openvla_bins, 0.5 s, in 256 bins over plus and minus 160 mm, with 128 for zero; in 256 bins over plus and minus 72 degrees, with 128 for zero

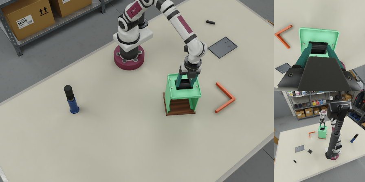R 217 -32 1407, -7 54 84, -99 3 -11, 54. Camera 2135, 0 -54 -84

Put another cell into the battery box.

130 130 132 128 133 124 140
